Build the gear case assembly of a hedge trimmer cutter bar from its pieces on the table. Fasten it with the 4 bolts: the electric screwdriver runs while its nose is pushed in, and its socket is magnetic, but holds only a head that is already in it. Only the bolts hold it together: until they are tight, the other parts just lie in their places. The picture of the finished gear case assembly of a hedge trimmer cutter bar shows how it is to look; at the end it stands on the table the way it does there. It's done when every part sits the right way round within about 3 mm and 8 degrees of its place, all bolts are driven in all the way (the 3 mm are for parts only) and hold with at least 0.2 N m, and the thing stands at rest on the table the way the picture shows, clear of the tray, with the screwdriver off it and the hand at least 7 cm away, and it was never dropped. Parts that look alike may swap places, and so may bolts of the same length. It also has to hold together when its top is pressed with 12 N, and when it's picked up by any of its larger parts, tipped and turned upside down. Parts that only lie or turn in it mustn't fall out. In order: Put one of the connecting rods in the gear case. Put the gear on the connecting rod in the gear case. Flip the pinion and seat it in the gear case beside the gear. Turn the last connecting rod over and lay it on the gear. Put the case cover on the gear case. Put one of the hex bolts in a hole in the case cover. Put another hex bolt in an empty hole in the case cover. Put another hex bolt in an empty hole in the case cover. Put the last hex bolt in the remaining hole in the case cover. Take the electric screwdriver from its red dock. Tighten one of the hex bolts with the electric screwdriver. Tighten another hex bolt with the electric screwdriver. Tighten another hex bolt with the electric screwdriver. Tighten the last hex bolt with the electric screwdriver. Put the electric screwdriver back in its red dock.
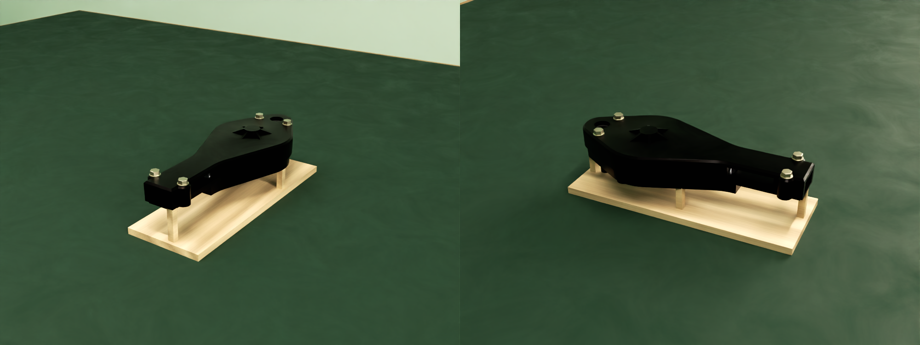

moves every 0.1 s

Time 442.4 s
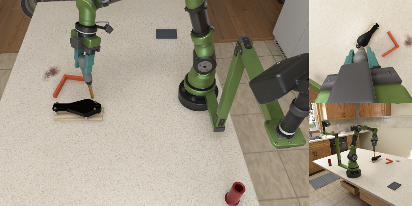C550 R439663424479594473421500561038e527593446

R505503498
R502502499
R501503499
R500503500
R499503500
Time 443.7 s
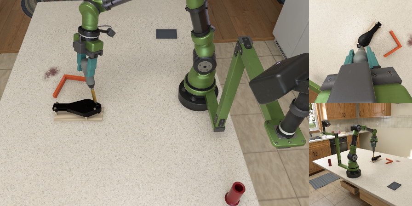C550 R440666423479594473421500561038e527593445

R500504499
R500504500
R500505500
hold
R500499500500500500500
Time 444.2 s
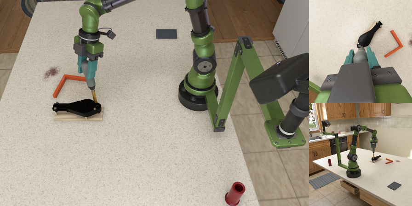C550 R440668423480594473421500561038e526593445

hold
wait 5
R500502500
R500505500
R500507500
R501507499
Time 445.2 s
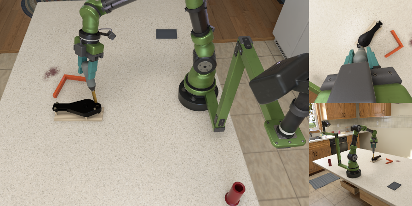C550 R440669423479594473421500561038e526593445

R501506499
R501507499
hold
hold
R500506500
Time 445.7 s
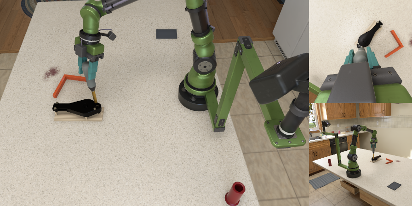C550 R440669423479594474421500561038e526593445

hold
hold
hold
R501506499
hold
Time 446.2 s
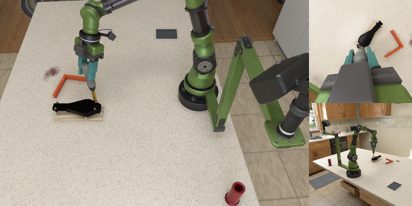C550 R440669423479594474421500561038e526593445

R501506500
hold
R500507500
hold
hold
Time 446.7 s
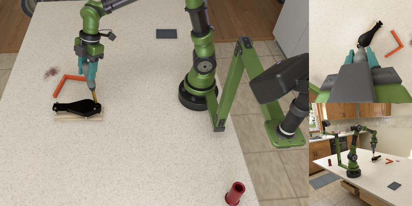C550 R440669423479594473421500561038e526593445

R501506500
hold
hold
hold
R501506499
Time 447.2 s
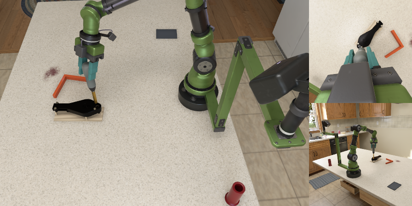C550 R440670423479594473421500561038e526593445

R501507499
hold
hold
R500506500
hold
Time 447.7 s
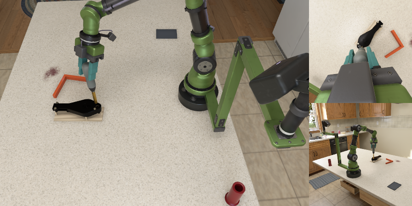C550 R440670423479594474421500561038e526593445

R501506500
hold
R501506500
hold
R500507500
